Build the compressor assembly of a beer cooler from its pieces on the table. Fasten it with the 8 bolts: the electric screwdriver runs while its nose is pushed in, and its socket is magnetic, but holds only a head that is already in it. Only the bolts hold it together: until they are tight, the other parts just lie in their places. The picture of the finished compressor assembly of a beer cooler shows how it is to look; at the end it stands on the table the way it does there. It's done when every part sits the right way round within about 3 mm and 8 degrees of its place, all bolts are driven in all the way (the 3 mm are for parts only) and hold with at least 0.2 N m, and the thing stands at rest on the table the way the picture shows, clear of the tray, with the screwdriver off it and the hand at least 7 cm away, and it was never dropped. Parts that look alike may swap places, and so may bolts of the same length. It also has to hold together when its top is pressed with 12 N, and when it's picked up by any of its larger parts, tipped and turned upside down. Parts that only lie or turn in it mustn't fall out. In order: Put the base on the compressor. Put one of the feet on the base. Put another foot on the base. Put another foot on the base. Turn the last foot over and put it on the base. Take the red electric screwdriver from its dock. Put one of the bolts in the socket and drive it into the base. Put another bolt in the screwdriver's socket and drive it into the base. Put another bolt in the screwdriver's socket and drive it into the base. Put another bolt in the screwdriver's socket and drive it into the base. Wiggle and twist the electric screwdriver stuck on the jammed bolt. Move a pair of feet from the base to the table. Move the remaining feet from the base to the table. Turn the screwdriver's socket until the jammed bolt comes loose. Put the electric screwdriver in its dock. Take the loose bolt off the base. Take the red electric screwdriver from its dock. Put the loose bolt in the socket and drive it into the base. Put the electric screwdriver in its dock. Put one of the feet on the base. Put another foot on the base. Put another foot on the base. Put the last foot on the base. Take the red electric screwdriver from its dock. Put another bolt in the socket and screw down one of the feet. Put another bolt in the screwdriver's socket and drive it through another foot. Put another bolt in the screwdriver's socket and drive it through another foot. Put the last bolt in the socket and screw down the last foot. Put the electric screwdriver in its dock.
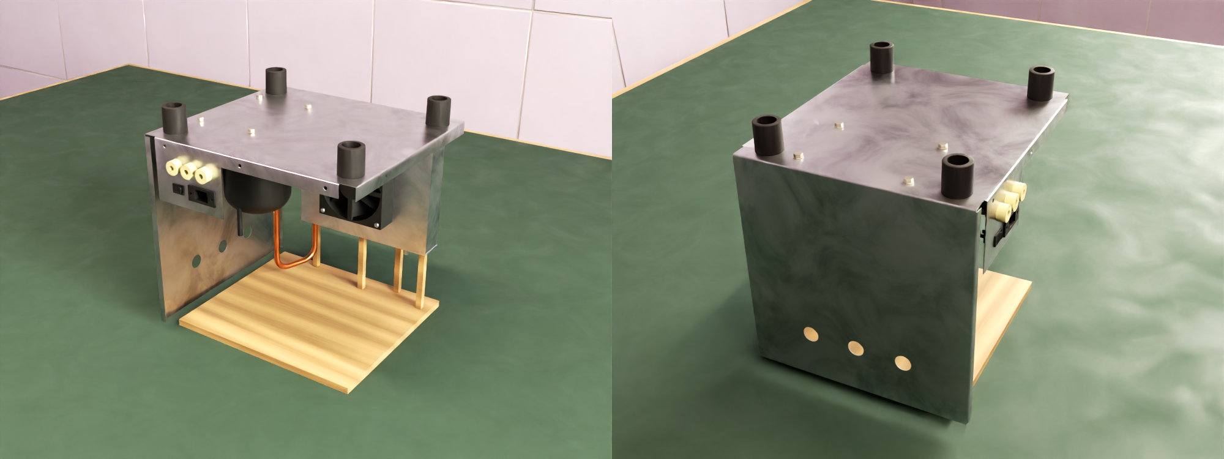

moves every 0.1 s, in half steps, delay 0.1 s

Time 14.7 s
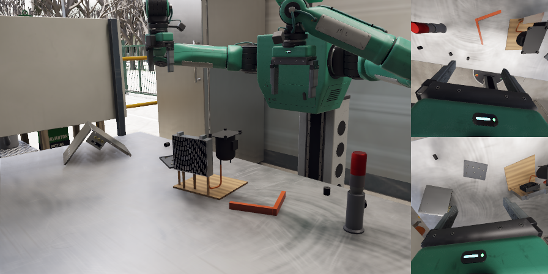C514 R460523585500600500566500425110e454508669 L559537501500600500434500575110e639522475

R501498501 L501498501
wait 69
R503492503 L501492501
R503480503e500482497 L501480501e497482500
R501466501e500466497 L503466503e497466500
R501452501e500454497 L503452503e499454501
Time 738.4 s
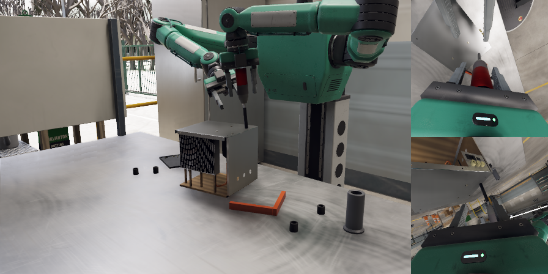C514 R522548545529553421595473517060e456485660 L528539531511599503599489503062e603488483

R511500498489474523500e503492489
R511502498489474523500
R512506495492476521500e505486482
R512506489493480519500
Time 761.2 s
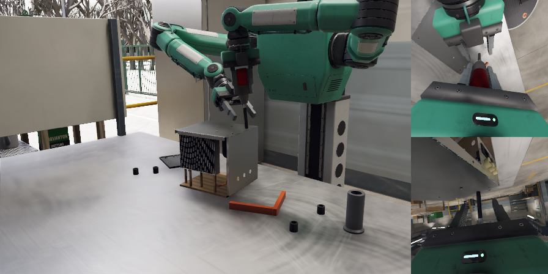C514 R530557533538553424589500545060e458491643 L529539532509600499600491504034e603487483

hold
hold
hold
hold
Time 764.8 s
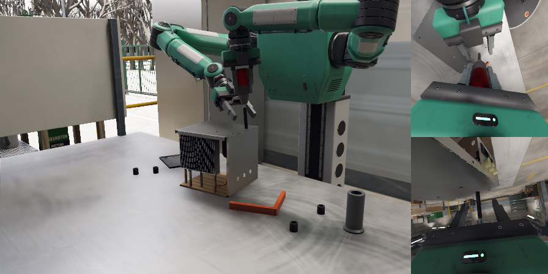C514 R530557533538553424589500545060e458491643 L529538532507600497600493504034e603486483

hold
hold
hold
hold
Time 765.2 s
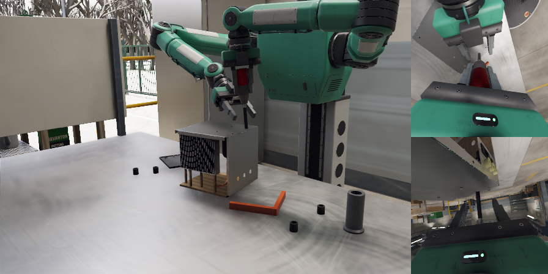C514 R530557533538553424589500545060e458491643 L529538532507600497600493504034e603486483

hold
hold
hold
hold
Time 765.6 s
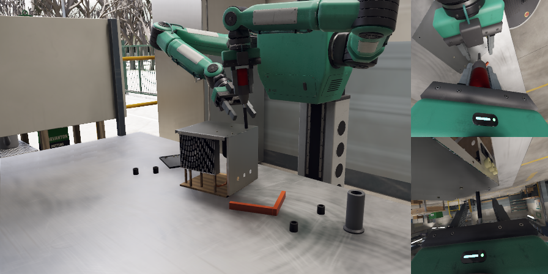C514 R530557533538553424589500545060e458491643 L529538532507600497600493504034e603486483

hold
hold
hold
hold
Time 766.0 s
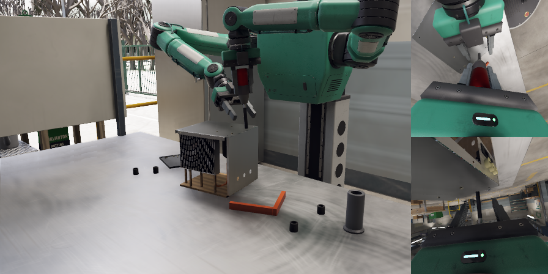C514 R530557533538553424589500545060e458491643 L529538532507600497600493504034e603486483

hold
hold
hold
hold
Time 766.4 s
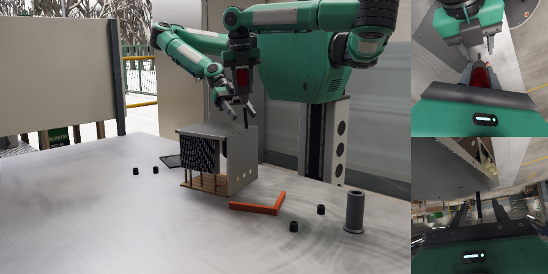C514 R530557533538553424589500545060e458491643 L529538532507600498600493504034e604486483

hold
hold
hold
hold
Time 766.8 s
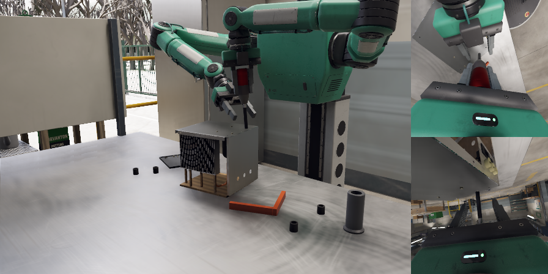C514 R530557533538553424589500545060e458491643 L529538532507600498600493504034e604486483

hold
L500504500
L500502500
hold
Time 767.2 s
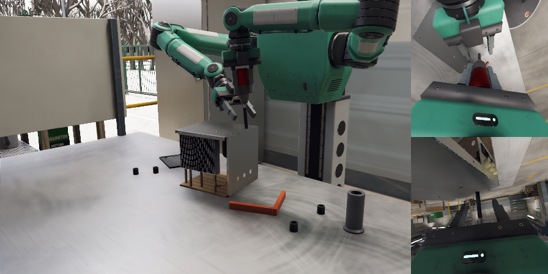C514 R530557533538553424589500545060e458491643 L529538532507600497600493504034e603486483

hold
hold
L500504500
hold
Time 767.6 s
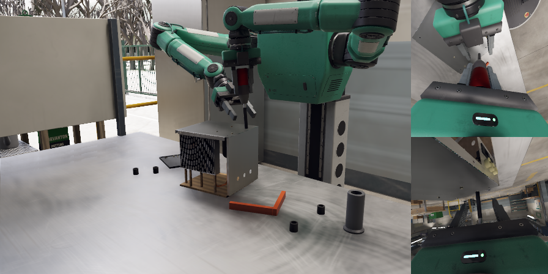C514 R530557533538553424589500545060e458491643 L529538532507600497600493504034e604486483

hold
hold
hold
hold
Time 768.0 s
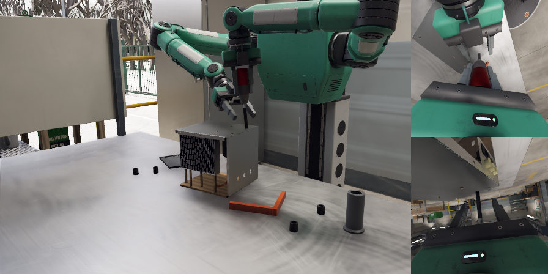C514 R530557533538553424589500545060e458491643 L529538532507600497600493504033e604486483

hold
hold
hold
hold
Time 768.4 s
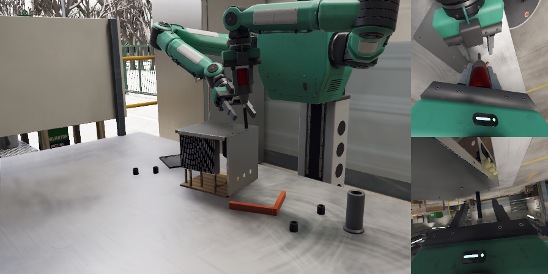C514 R530557533538553424589500545060e458491643 L529538532507600498600493504034e604486483

hold
hold
hold
hold
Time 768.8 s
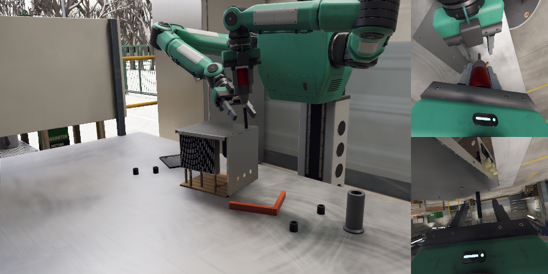C514 R530557533538553424589500545060e458491643 L529539532507600498600493504034e604486483

hold
hold
hold
hold
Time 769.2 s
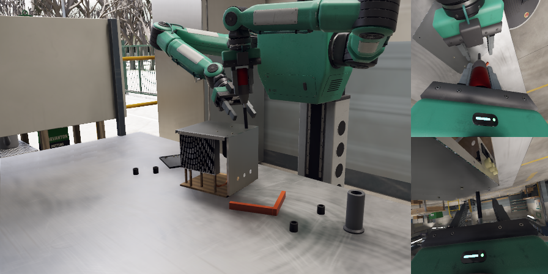C514 R530557533538553424589500545060e458491643 L529539532507600498600493504034e604486483

hold
hold
hold
hold
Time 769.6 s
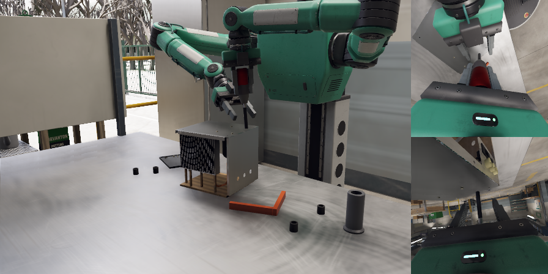C514 R530557533538553424589500545060e458491643 L529539532507600498600493504034e604487483

hold
hold
hold
hold
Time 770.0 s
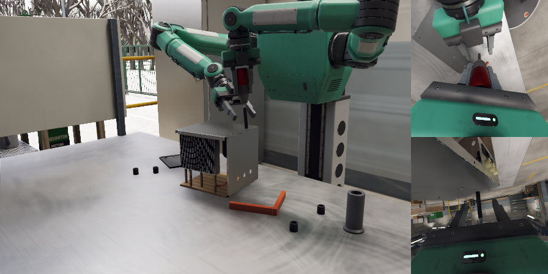C514 R530557533538553424589500545060e458491643 L529539532507600498600493504033e604486483

L500504500
L500502500
hold
hold
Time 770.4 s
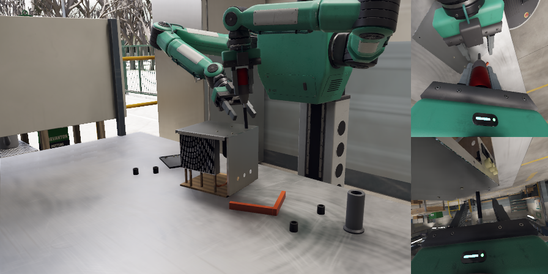C514 R530557533538553424589500545060e458491643 L529539532507600498600493504034e604487483

hold
hold
hold
hold
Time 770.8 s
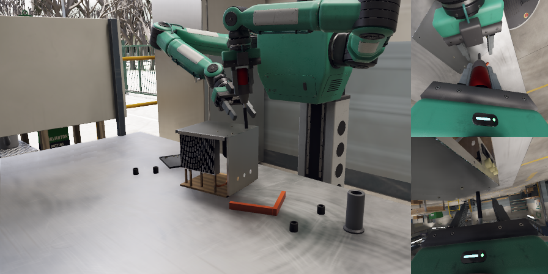C514 R530557533538553424589500545060e458491643 L529539531507600498600493504034e604487483

hold
hold
hold
hold
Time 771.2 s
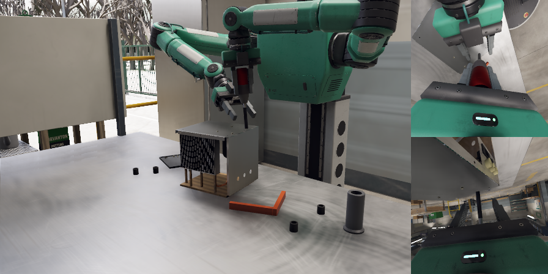C514 R530557533538553424589500545060e458491643 L529539532507600498600493504034e604487483

hold
hold
hold
hold
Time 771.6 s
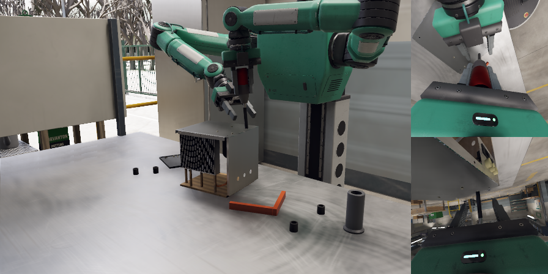C514 R530557533538553424589500545060e458491643 L529539532507600498600493504034e604487483

hold
hold
hold
hold
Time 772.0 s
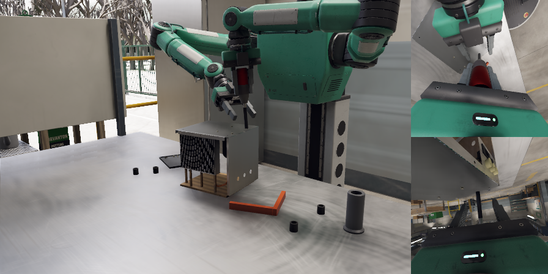C514 R530557533538553424589500545060e458491643 L529539531507600498600493504034e604487483

hold
hold
hold
hold
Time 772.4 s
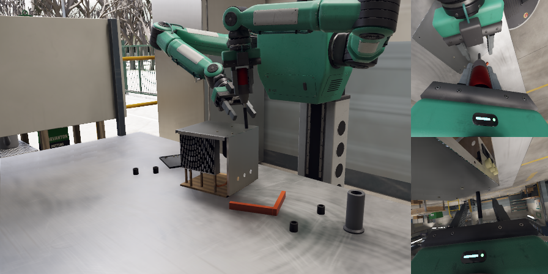C514 R530557533538553424589500545060e458491643 L529539531507600498600493504034e604487483

hold
hold
hold
hold
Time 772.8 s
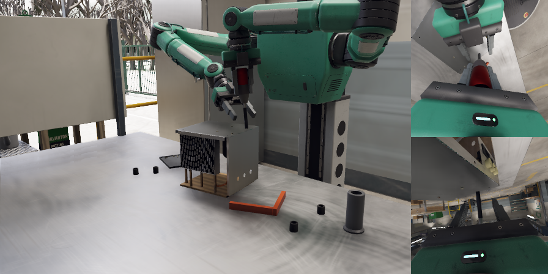C514 R530557533538553424589500545060e458491643 L529539532507600498600493504033e604487483

hold
hold
hold
hold
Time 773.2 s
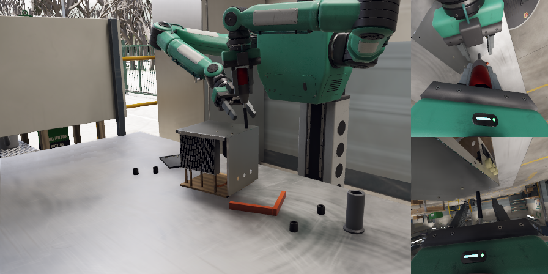C514 R530557533538553424589500545060e458491643 L529539531507600498600493504033e604487483

hold
hold
L499502501
L499502501
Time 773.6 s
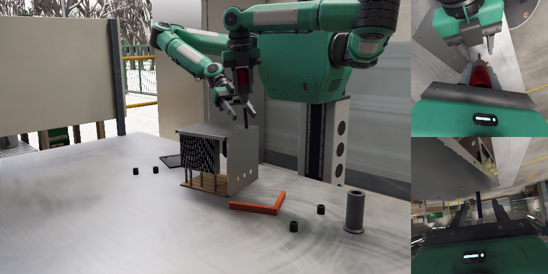C514 R530557533538553424589500545060e458491643 L529539531507600498600493504033e604487483

hold
hold
hold
L500502503
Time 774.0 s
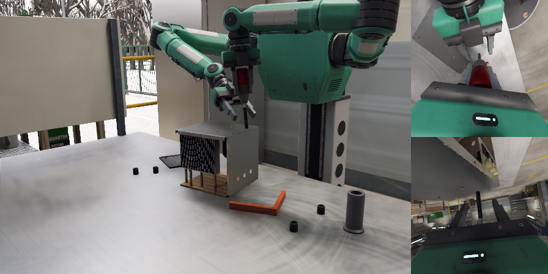C514 R530557533538553424589500545060e458491643 L529539531508600498600492504033e603487483

hold
L500500503
L499502501
L499502501
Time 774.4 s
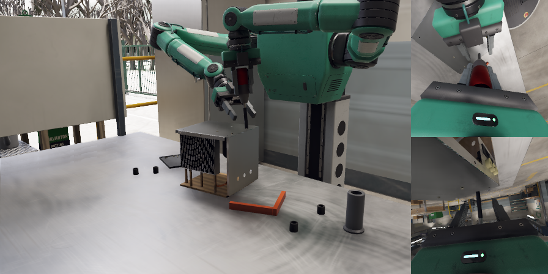C514 R530557533538553424589500545060e458491643 L529539531508600498600493504034e604487483

hold
hold
hold
hold
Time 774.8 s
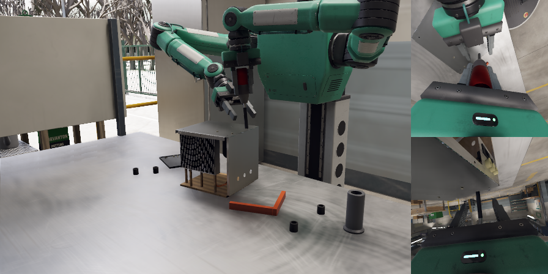C514 R530557533538553424589500545060e458491643 L529539531508600498600492504034e603487483

hold
hold
hold
hold
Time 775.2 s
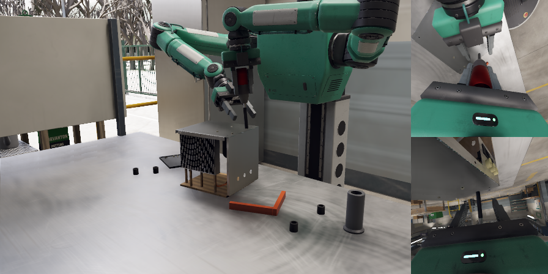C514 R530557533538553424589500545060e458491643 L529539531508600498600492504033e603487483

hold
hold
hold
L500502503
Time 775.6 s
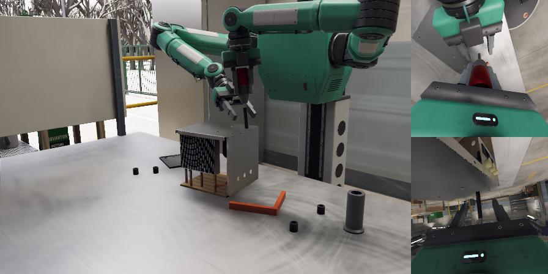C514 R530557533538553424589500545060e458491643 L529539531508600498600492504034e603487483

hold
hold
hold
hold
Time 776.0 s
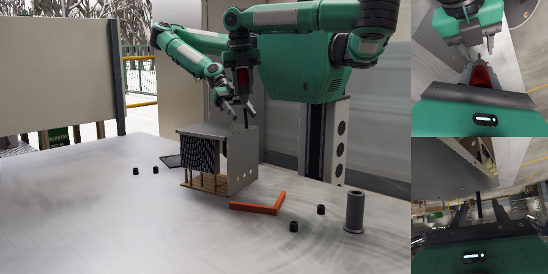C514 R530557533538553424589500545060e458491643 L529539531507600498600493504034e604487483

hold
hold
hold
hold
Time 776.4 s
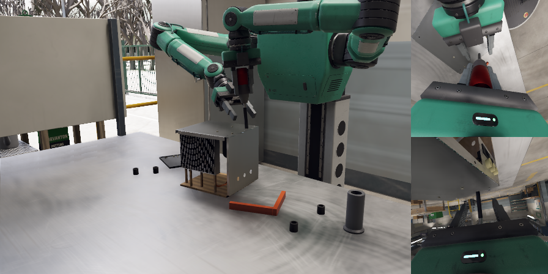C514 R530557533538553424589500545060e458491643 L529539531508600498600492504034e603487483

hold
hold
hold
hold
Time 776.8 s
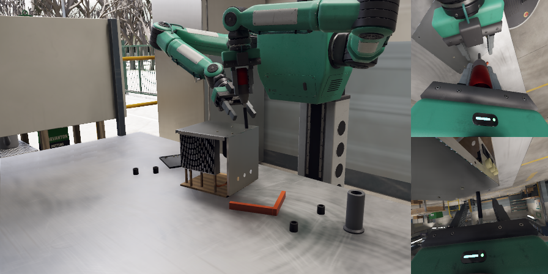C514 R530557533538553424589500545060e458491643 L529539531508600498600493504034e604487483

hold
hold
hold
hold
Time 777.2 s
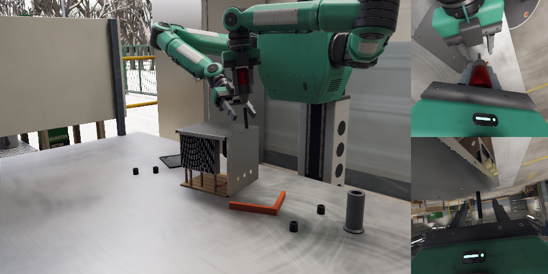C514 R530557533538553424589500545060e458491643 L529539531508600498600492504034e603487483

hold
hold
hold
hold
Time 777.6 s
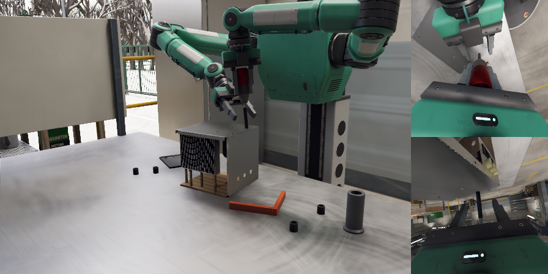C514 R530557533538553424589500545060e458491643 L529539531508600498600493504034e604487483

hold
hold
hold
hold
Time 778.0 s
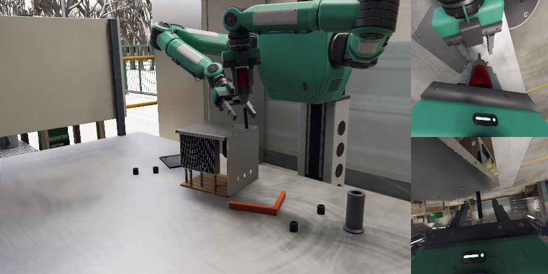C514 R530557533538553424589500545060e458491643 L529539531508600498600492504034e604487483

hold
hold
hold
hold
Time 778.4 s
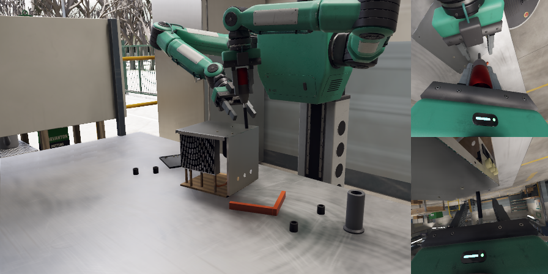C514 R530557533538553424589500545060e458491643 L529539531507600498600493504034e604487483

hold
hold
hold
hold
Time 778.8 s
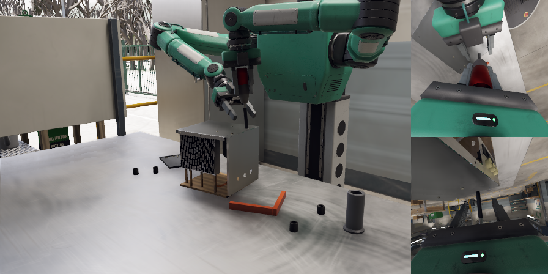C514 R530557533538553424589500545060e458491643 L529539531508600498600493504034e604487483

hold
hold
hold
hold
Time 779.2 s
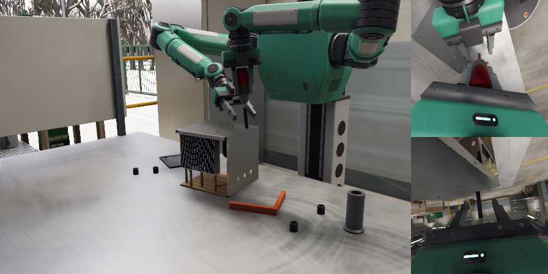C514 R530557533538553424589500545060e458491643 L529539531507600498600493504034e604487483

hold
hold
hold
hold
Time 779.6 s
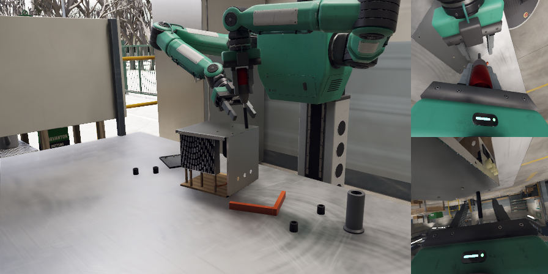C514 R530557533538553424589500545060e458491643 L529539531508600498600492504033e604487483

hold
hold
hold
hold
